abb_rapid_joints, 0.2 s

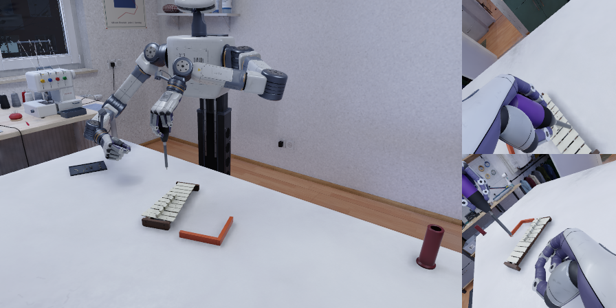R joints 19 39 -33 91 113 -47 1, 503 -93 121, -32 89 -34, 94 34 -1, 0, tips 16 42 106, 20 50 108, 6 43 65, -10 41 58, -21 41 53. L joints 78 40 -74 108 56 -79 55, 577 111 255, -4 0 -100, -98 20 4, 28, tips 15 -23 124, 23 -65 125, 6 -66 126, -10 -43 56, -22 -42 51. Torso joints 710. Base. Camera 1510 714 617, -87 -33 -38, -36 93 1
T_ROB_R: MoveAbsJ [19.1,38.9,-32.6,90.9,112.7,-47.2,0.5], vmax, fine, tool0;
T_ROB_R: g_MoveTo 0.0;
T_ROB_R: Set_thumb [15.7,42.0,105.8];
T_ROB_R: Set_index [19.5,50.3,107.7];
T_ROB_R: Set_middle [6.4,43.5,64.9];
T_ROB_R: Set_ring [-9.5,40.5,57.9];
T_ROB_R: Set_little [-21.3,40.7,52.7];
T_ROB_L: MoveAbsJ [78.2,39.7,-74.4,107.7,55.6,-79.2,54.8], vmax, fine, tool0;
T_ROB_L: g_MoveTo 27.8;
T_ROB_L: Set_thumb [14.7,-22.9,123.9];
T_ROB_L: Set_index [23.4,-65.5,125.3];
T_ROB_L: Set_middle [6.1,-65.8,125.5];
T_ROB_L: Set_ring [-10.1,-43.3,56.1];
T_ROB_L: Set_little [-21.6,-41.8,50.6];
Set_torso [709.7];
Set_base [0.0,0.0,0.0];

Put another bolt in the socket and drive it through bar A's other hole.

T_ROB_R: MoveAbsJ [20.3,44.6,-34.1,95.0,106.5,-45.8,3.4], vmax, fine, tool0;
T_ROB_R: Set_thumb [17.6,39.0,105.8];
T_ROB_R: Set_index [18.5,54.8,107.7];
T_ROB_R: Set_middle [6.4,44.0,72.6];
T_ROB_R: Set_ring [-9.5,40.1,63.8];
T_ROB_R: Set_little [-21.3,39.7,58.6];
T_ROB_L: MoveAbsJ [76.0,42.6,-74.5,104.8,53.4,-76.7,54.0], vmax, fine, tool0;
T_ROB_L: g_MoveTo 13.0;
T_ROB_L: Set_thumb [17.8,-57.0,110.9];
T_ROB_L: Set_index [20.9,-48.6,119.4];
T_ROB_L: Set_middle [5.6,-49.1,118.5];
T_ROB_L: Set_ring [-10.1,-43.5,55.9];
T_ROB_L: Set_little [-21.2,-41.6,51.2];
Set_base [0.0,0.2,0.0];
